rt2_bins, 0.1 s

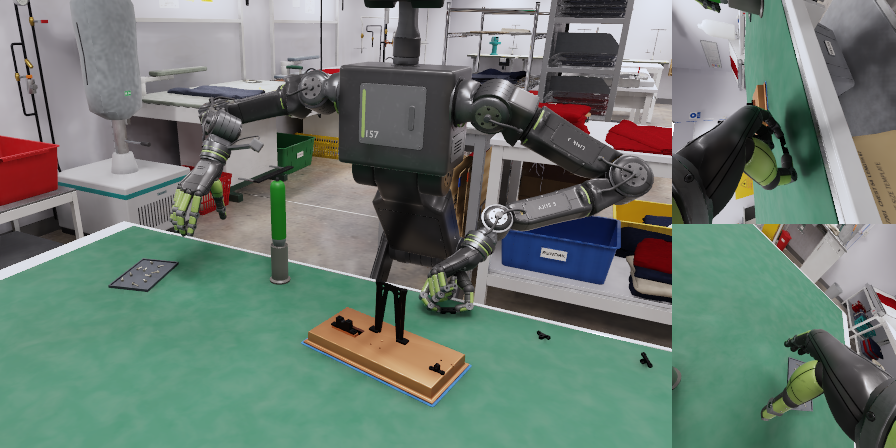R 410 -309 137, 0 0 -100, 100 0 0, 96, tips 15 -12 123, 21 106 124, 4 106 125, -13 107 122, -28 104 102. L 320 231 8, 58 28 -76, -43 90 0, 15, tips 17 -25 106, 18 -67 108, 6 -44 66, -10 -42 59, -21 -40 54. Base. Camera 1268 457 562, -83 -43 -36, -46 89 1

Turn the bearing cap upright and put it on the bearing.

0 128 128 128 128 128 128 0 128 128 128 128 128 128 128 128 128 128 128 128 128 128 128 128 128 126 128 128 128 224 128 128 128 128 128 128 128 128 128 128 128 128 128 128 128 128 128 128
